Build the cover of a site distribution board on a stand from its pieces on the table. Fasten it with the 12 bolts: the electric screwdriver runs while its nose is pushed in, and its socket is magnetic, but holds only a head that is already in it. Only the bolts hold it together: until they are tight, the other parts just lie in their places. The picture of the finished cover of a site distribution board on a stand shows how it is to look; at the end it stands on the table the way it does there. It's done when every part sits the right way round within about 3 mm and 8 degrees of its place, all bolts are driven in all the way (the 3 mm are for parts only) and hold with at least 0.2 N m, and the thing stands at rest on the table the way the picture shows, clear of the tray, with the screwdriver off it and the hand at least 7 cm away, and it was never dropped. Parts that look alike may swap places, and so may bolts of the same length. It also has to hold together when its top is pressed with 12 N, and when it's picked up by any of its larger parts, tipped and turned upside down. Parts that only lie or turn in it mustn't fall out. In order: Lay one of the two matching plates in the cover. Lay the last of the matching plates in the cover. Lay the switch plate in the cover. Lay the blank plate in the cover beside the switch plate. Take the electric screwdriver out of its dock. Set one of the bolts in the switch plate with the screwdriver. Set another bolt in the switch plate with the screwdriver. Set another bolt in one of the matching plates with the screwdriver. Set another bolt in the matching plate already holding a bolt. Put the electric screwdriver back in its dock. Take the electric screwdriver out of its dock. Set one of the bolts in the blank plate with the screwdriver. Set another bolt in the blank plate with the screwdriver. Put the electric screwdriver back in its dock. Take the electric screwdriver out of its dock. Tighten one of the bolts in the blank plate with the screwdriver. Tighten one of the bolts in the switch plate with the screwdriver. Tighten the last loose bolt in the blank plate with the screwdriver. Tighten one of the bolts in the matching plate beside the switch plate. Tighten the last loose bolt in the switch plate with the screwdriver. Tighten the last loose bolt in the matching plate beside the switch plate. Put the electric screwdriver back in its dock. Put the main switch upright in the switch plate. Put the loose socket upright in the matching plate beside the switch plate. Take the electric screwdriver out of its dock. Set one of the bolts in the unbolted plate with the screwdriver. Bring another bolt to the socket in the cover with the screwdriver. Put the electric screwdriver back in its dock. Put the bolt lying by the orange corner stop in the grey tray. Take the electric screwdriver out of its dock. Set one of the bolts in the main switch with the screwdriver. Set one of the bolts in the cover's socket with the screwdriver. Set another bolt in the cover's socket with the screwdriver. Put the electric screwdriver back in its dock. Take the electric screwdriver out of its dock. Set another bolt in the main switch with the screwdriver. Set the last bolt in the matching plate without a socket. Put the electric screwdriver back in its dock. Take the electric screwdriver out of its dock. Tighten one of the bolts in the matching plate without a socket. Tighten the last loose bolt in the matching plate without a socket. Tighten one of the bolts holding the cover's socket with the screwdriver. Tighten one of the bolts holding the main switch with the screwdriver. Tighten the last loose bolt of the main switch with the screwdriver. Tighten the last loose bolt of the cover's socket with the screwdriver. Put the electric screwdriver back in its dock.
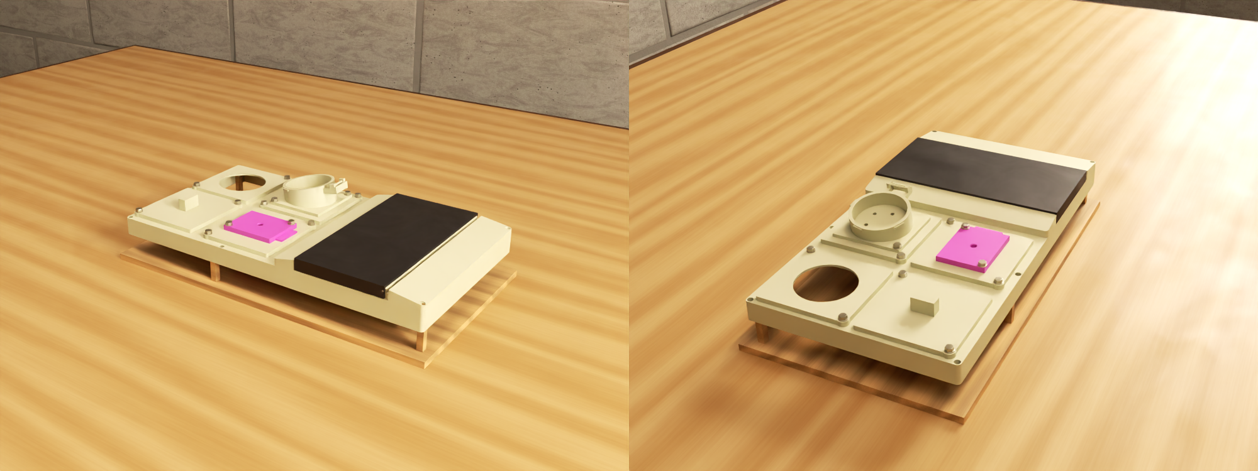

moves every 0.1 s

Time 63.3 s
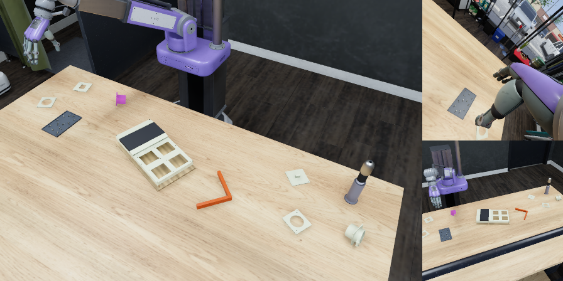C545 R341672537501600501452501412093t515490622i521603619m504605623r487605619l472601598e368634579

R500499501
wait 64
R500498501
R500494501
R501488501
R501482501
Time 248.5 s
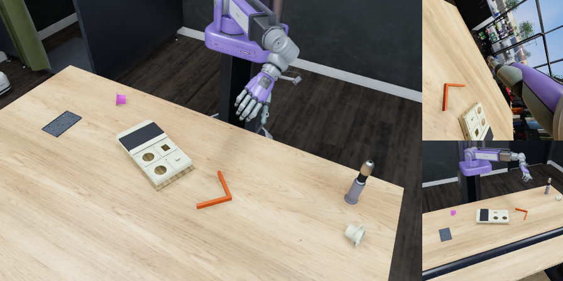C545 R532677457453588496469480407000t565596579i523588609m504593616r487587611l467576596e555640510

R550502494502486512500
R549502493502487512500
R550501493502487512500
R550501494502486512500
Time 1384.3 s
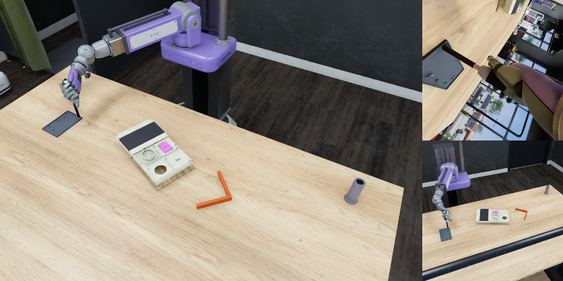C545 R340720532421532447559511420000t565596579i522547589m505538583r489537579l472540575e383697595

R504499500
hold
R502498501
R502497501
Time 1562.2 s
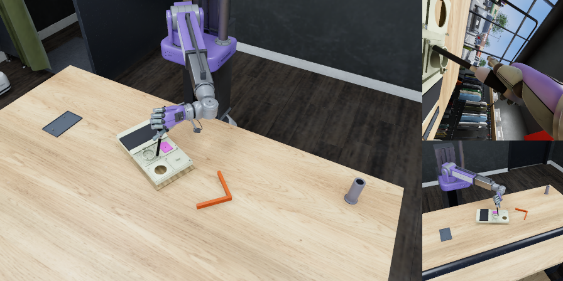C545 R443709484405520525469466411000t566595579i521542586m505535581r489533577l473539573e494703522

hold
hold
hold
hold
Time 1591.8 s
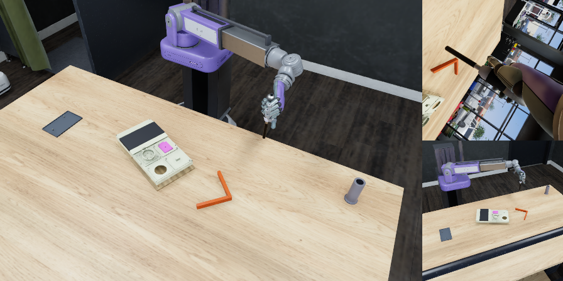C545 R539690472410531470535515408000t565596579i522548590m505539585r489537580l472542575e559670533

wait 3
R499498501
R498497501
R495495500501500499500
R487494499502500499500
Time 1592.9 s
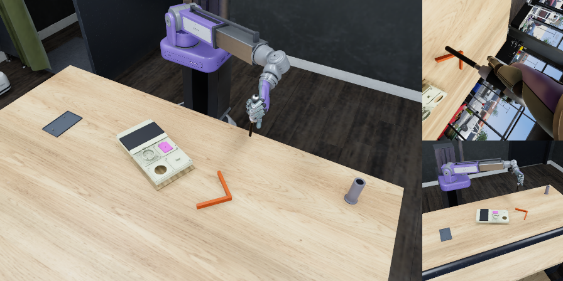C545 R523688469411535472537524410000t565596579i522548590m505539585r489537580l472542575e546665529

R448500490510498499500
R446501492510498498500
R447502494509498498500l500499498
R447502496508498497500
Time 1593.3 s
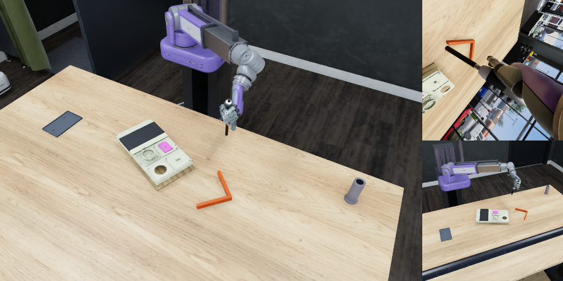C545 R501690466412541475541536416000t565596579i522548590m505539585r489537580l472542575e525661524

R447502498508497497500
R448503500507497497500m500499495
R448504501507497497500
R448505502506497496500
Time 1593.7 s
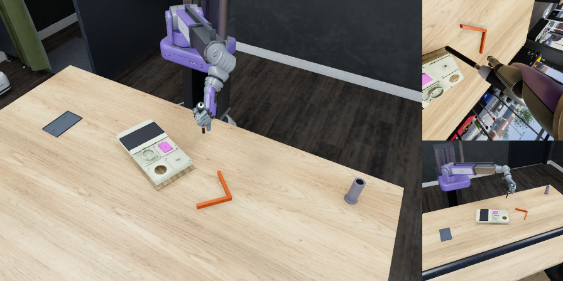C545 R479692465415547475546543422000t565596579i522548590m505539584r489537580l472542575e504659522

R447506504505497496500
R447507506504497496500
R447508507503497496500
R448510508503497496500
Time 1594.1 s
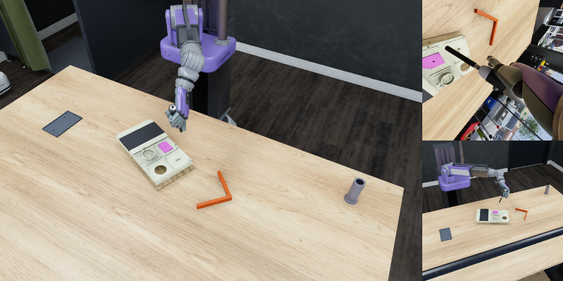C545 R456696467419553474552544427000t565596579i522548590m505539584r489537580l472542575e482660523

R448510509502497496500
R448510511501497496500
R447509513500497496500i500498496
R449508514499498497500
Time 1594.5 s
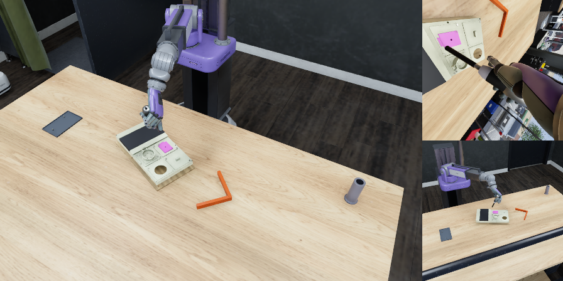C545 R434701471423557471558542430000t565596579i522548590m505539584r489537580l472542575e460663527

R450507515498499497500
R449507517497499497500
R448506519497499498500
R449506522497499498500
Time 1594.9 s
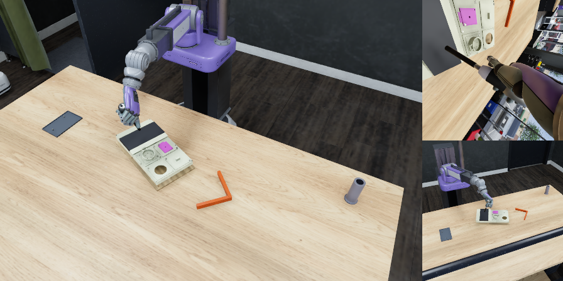C545 R412705478426559467561537430000t565596579i522548589m505539584r489536580l472542574e440667535

R451506523496499499500r500499496
R452506524495500499500
R452504525494501500500m500499495
R451503527494501500500
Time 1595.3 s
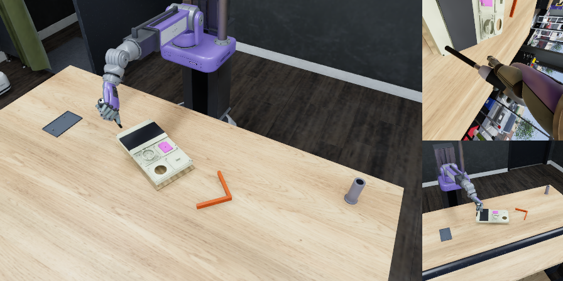C545 R392708488427556462561530427000t565596579i522548589m505539584r489536579l472542574e422671547

R452502529494502501500i500498496
R454501530494503501500
R455501531494503502500
R458501532494503502500
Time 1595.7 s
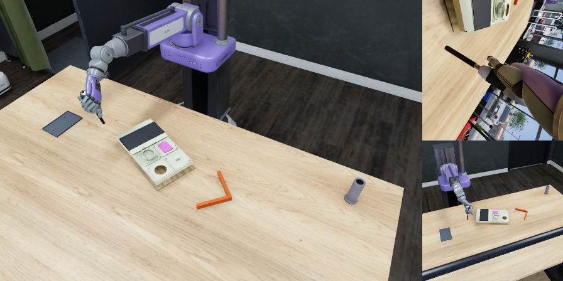C545 R372709500424551460558525422000t565596579i522548589m505539584r489536579l472542574e408676560

R459502534494504503500
R460502535494505503500m500499495
R459502537494505504500
R461502538495505504500i500498496
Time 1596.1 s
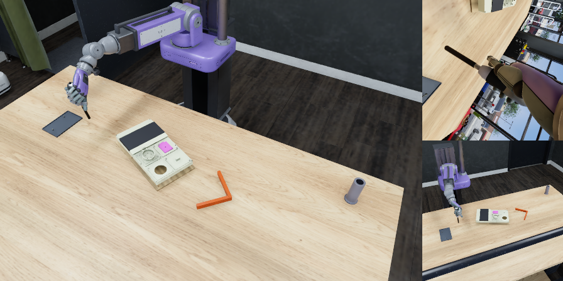C545 R354710515419543460552520417000t565596579i522548589m505539584r489536579l472542574e397681574

R463503538495506504500
R464503538495507504500
R465504536495506504500
R469507531496505503500
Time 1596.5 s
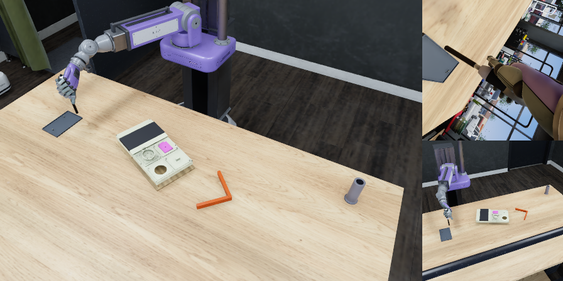C545 R339712531414535464544516411000t565596579i522547589m505539584r489536579l472542574e389686588

R473510525498504502500
R479512517499503502500i500498496
R486510510
R493507505500501500500
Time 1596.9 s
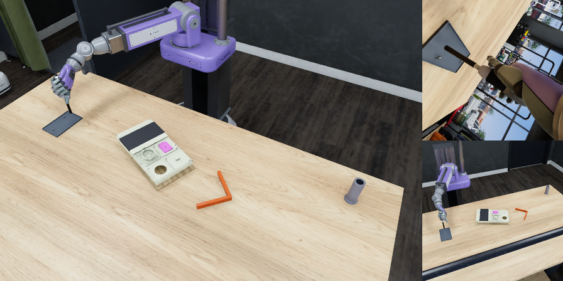C545 R330717537412533466541515410000t565596579i522547589m505539584r489536579l472542574e383692593

R497503502
R499501501
hold
hold
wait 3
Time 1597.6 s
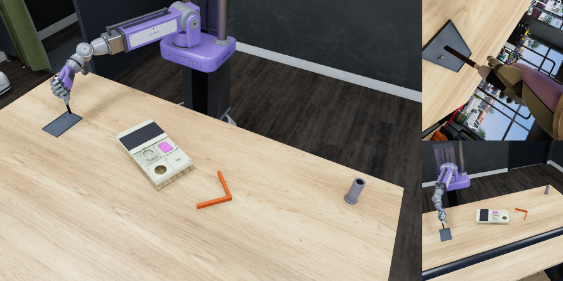C545 R330717537412533466540515410000t565596579i522547589m505539584r489536579l472542574e382693594

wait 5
R499499501
R496500501
R494502501
R492505500m500499495
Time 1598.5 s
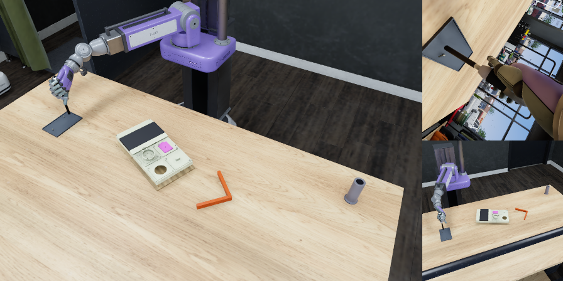C545 R328718537412533466540515410000t565596579i522547589m505539584r489536579l472542574e381693593

R493506500
R495505501
R498503501
R499501501r500499496
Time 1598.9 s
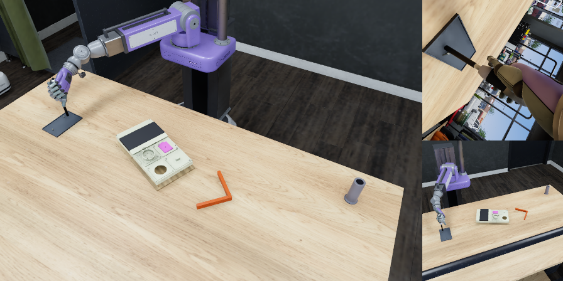C545 R326721537412533466540515410000t565596579i522547589m505539584r489536579l472542574e378696593

hold
hold
Ri500498496
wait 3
R501500500
hold
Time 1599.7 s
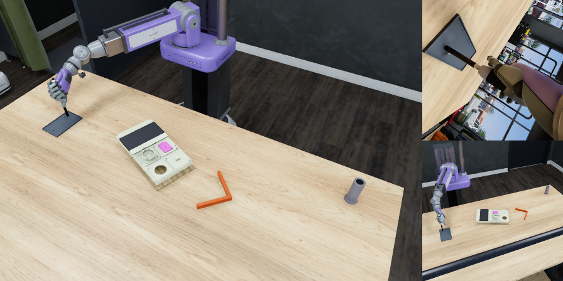C545 R326721537412533466540515410000t565596579i522547589m505539584r489536579l472542574e378696593

hold
hold
hold
hold
hold
R500499501
R500500501
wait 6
R500500501
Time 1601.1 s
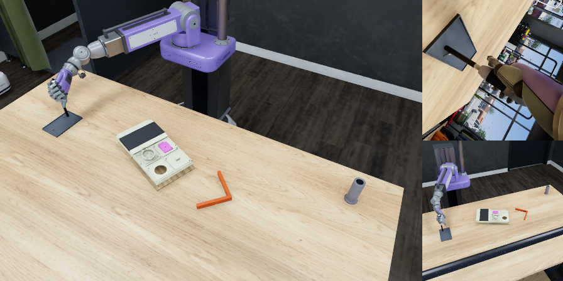C545 R326722537412533466540515410000t565596579i522547589m505539584r489536579l472542574e378696593

hold
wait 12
R501500500
hold
hold
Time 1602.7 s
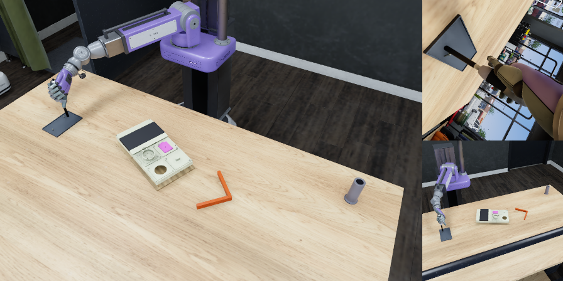C545 R326722537412533466540515410000t565596579i522547589m505539584r489536579l472542574e378697593

R500500501m500499495
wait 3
R500498500
R501494500
R503490499
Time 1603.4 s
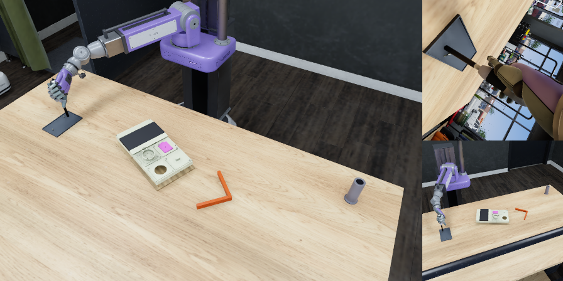C545 R326721537412533466540515410000t565596579i522547589m505538584r489536579l472542574e378696593

R505486498499500500500
R506487497
R505492497
R504496498
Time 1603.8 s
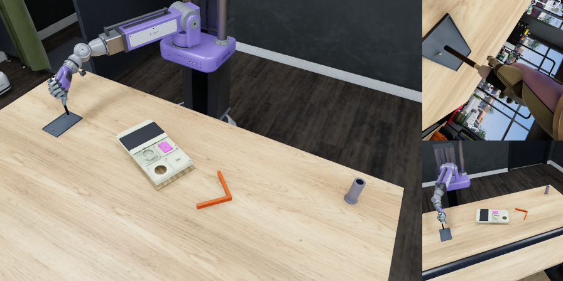C545 R328717535412533466540514410000t565596579i522547589m505538584r489536579l472542574e380693592

hold
hold
Ri500498496
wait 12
R497500501
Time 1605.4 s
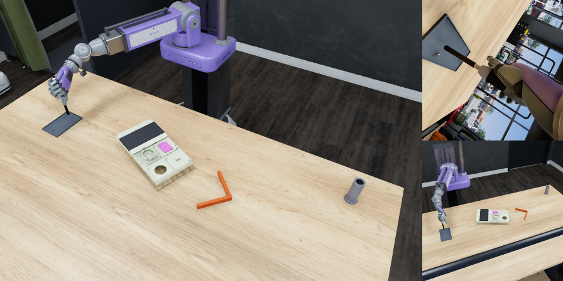C545 R328717535412532466540514410000t565596579i522547589m505538584r489536579l472542574e381693592

R494501501
R490503501
R488504502
R489504502
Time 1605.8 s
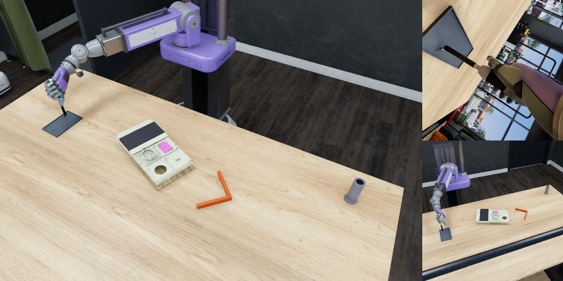C545 R324719535412532466540514409000t565596579i522547589m505538584r489536579l472542574e377694592

R492503501
R496502500
R499501500
R501501501
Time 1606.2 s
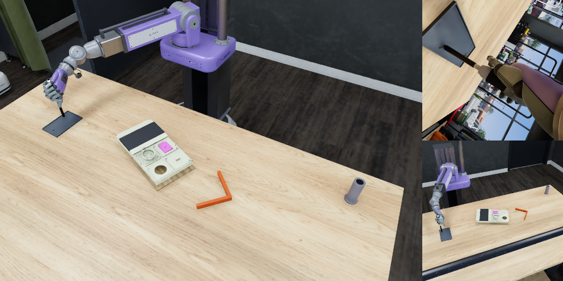C545 R322720535412532466540514409000t565596579i522547589m505538584r489536579l472542574e375695591

R501500501
hold
R500499500
hold
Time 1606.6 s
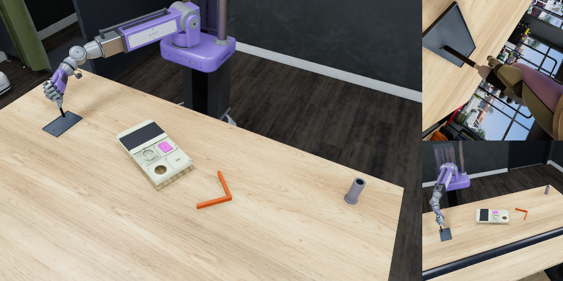C545 R322720535412532466540514409000t565596579i522547589m505538584r489536579l472542574e375696591

hold
R501499501
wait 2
R500499501
hold
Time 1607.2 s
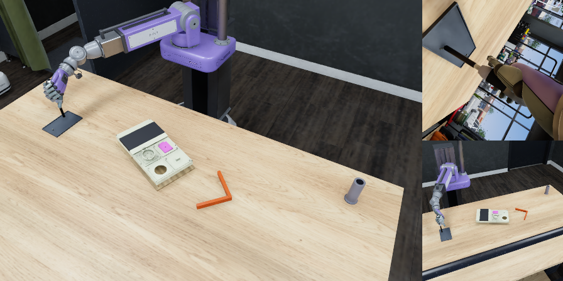C545 R322721535412532466540514409000t565596579i522547589m505538584r489536579l472542574e375696591

hold
hold
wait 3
R501500502500503500500
R501500504500510500500
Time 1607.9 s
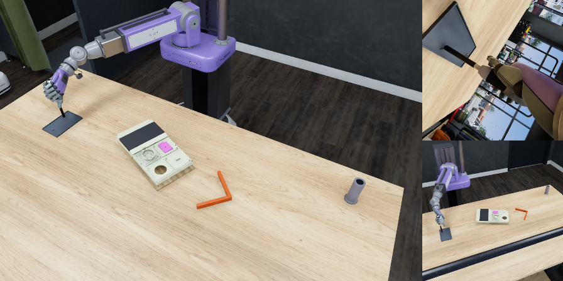C545 R322721536411533469537514408000t565596579i522547589m505538584r489536579l472542574e375696591

R503500505500516499500
R504500505500519500500
R505500505501519500500
R505500505500518500500
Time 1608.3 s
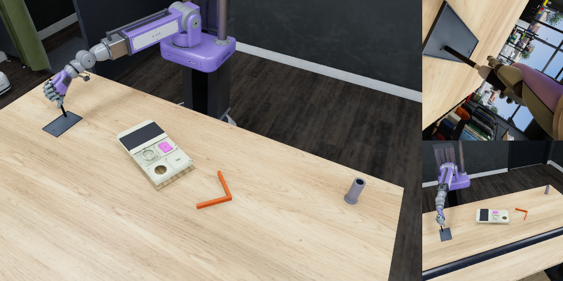C545 R323721539406534494512515402000t565596579i522547589m505538583r489536579l472542574e384696586

R505500505500518500500
R505500505500518501500
R505500506500519501500i500498496
R505500506500520501500
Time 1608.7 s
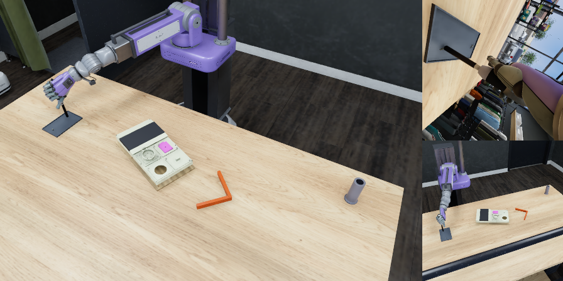C545 R325721542408533519485515402000t565596579i522547588m505538583r489536579l472542574e391696579

R505500505500520501500
R506500505500519501500
R506500505500519501500m500499495
R506500505501520501500
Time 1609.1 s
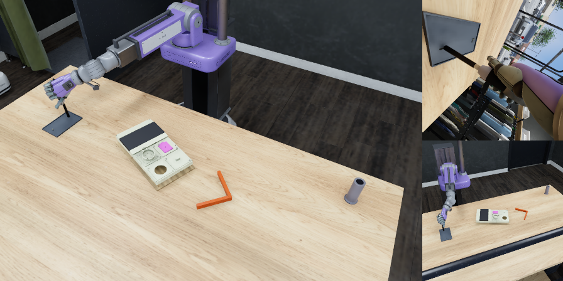C545 R328721545416533543459515410000t565596579i522547588m505538583r489536579l472542574e395696570

R506500504501520500500
R507500504500519500500
R508500505500519500500i500498496
R508500505501519500500r500499496
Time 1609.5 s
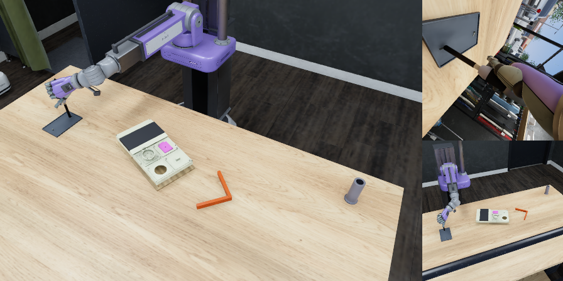C545 R331721547431533564437515424000t565596579i521546588m505538583r489536579l472542574e397696559

R508500504501520500500
R508500504501520500500
R508500503501519500500
R509500503501519500500
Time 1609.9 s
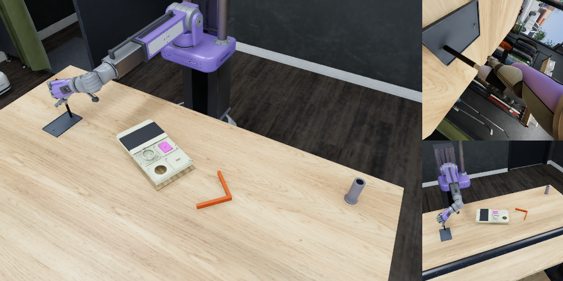C545 R335721549451532581418515444000t565596579i521546588m505538583r489535579l472542574e396696548

R509500503501519500500
R510501502500520500500i500498496
R508501502500517500500
R505500501501509500500
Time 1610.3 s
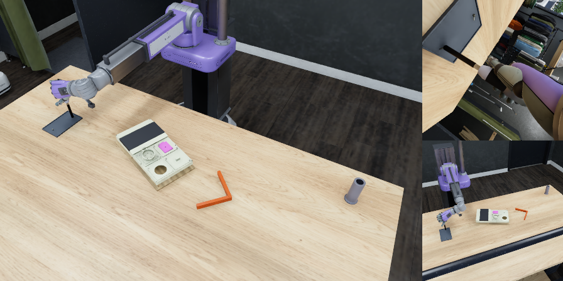C545 R340721550471532590407514466000t565596579i521546588m505538583r489535579l472542574e392696538

Rm500499495
R501499501
R500498501
R500496501
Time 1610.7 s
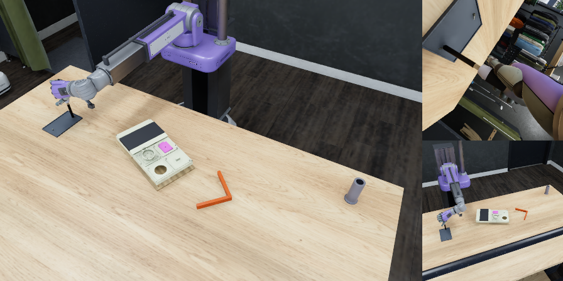C545 R340720550472531591407515466000t565596579i521546588m505538583r489535579l472542574e392696537

R500494502
Ri500498496
hold
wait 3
R500498500499499500500
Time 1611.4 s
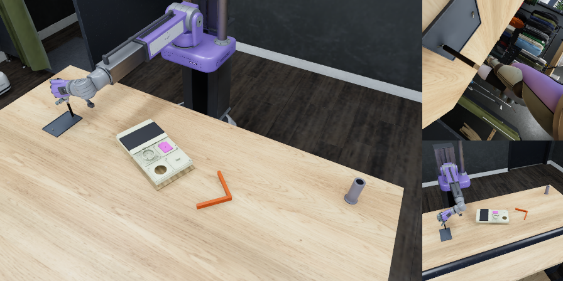C545 R340719550472531591407515467000t565596579i521546588m505538583r489535579l472542574e392695537

R500498499499496500500
R500498499499492500500
R500497498499487500500
R500497498499484500500
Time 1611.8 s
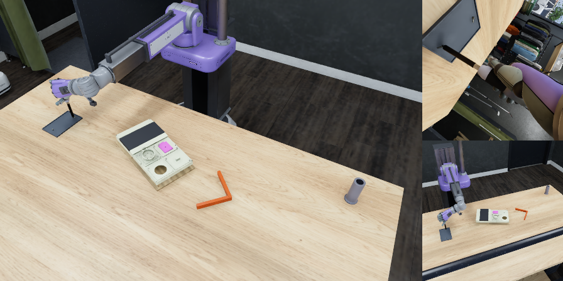C545 R339719549462531587411515456000t565596579i521546588m505538583r489535579l472542574e395695540

R500497497499482500500
R499497497500482500500
R499497498500482500500
R498497499499482499500
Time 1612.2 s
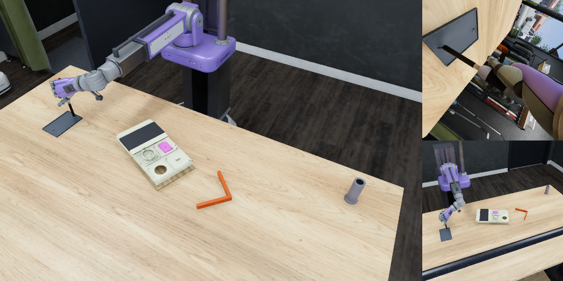C545 R338718547441531575425515435000t565596579i521546588m505538583r489535579l472542574e401694550

R498496498499481499500
R499496497499481500500
R500498497499481500500
R500498496499481500500
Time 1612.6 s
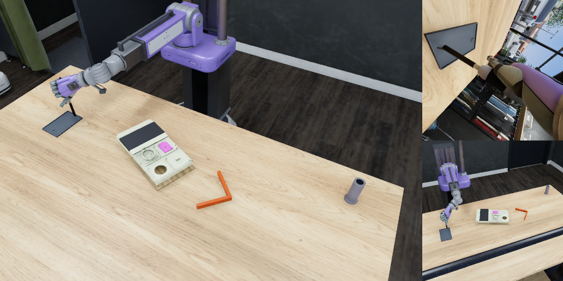C545 R337717544423532556446515417000t565596579i521546588m505538583r489535579l472542574e403693561

R500498496499482500500
R501499495499482500500
R501500495499481499500
R501499495500481499500
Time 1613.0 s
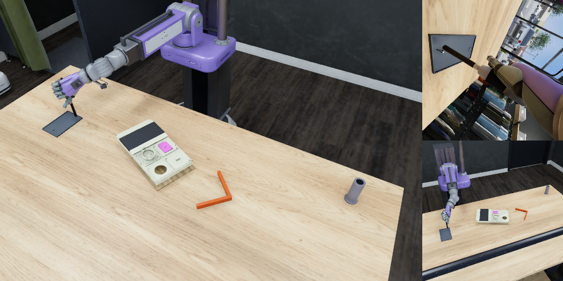C545 R337718541411532534470515406000t565596579i521546588m505538583r489535578l472542574e403693571

R501498495500481500500i500498496
R501499495499482500500
R500499496499482499500m500499495
R500498496499485499500r500499496
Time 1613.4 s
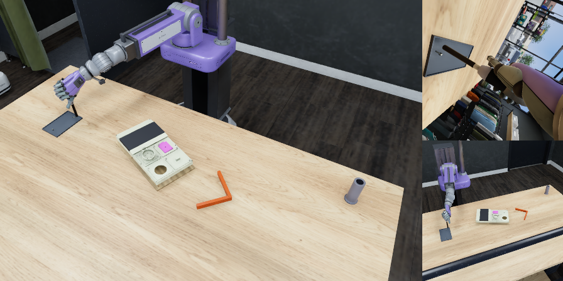C545 R337718538406532509495515401000t565596579i521546588m505538583r489535578l472542574e401693580

R500498497499489500500
R500498498500493500500
hold
R500499501
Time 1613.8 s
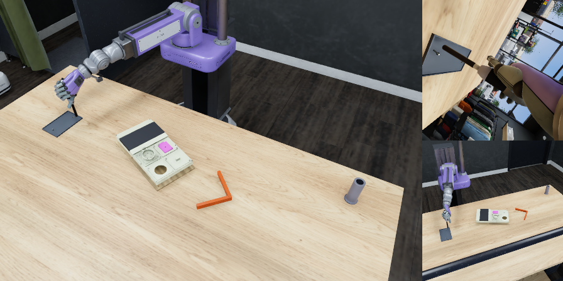C545 R337717536405532499506515401000t565596579i521546588m505538583r489535578l472541574e399693583

hold
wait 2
R500499501500500499500
hold
hold
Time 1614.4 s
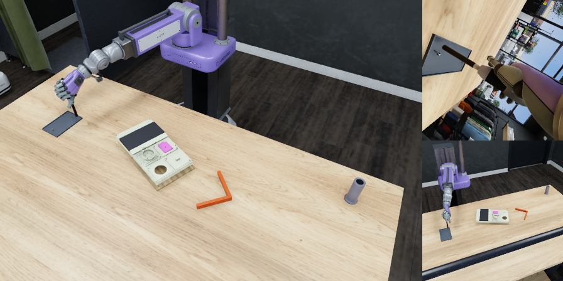C545 R337717536405532499506515401000t565596579i521546588m505538583r489535578l472541574e398693583

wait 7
R499499501
R495500502
R491501503
R489502504
